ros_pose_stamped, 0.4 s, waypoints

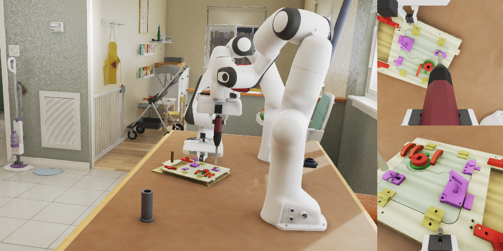R 408 -117 40, 0 86 -50, 100 0 0, 2. L 329 -17 254, 0 -1 -100, -100 0 0, 34. Camera 208 1623 590, 15 -96 -22, -99 -16 4
right_pose: {position: {x: 0.4082, y: -0.1172, z: 0.0402}, orientation: {x: -0.612, y: -0.613, z: -0.353, w: 0.352}}
right_gripper: {position: 0.0016}
left_pose: {position: {x: 0.3291, y: -0.0166, z: 0.2539}, orientation: {x: 0.707, y: -0.707, z: 0.003, w: 0.001}}
left_gripper: {position: 0.0342}

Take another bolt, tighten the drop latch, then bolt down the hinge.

right_pose: {position: {x: 0.4471, y: -0.1519, z: 0.0907}, orientation: {x: -0.551, y: -0.623, z: -0.359, w: 0.423}}
right_gripper: {position: 0.0000}
left_pose: {position: {x: 0.4161, y: -0.0746, z: 0.3223}, orientation: {x: 0.708, y: -0.707, z: 0.002, w: 0.001}}
left_gripper: {position: 0.0000}
